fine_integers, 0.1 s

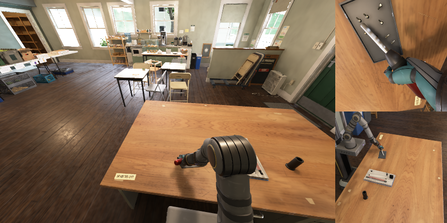R 450 165 57, 70 65 -30, -42 3 -91, 0, tips 31 55 85, 17 29 60, 5 29 60. Base. Camera 26 171 735, 80 11 -59, 13 -99 0
44992,16496,5728,-15911,10131,-3508,0,3070,5495,8537,1650,2946,6013,458,2854,5965,0,0,0

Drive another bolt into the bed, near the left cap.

44146,15804,5063,-16012,9413,-3174,0,2837,6336,7931,1757,3642,4308,415,3856,4568,-2,20,0
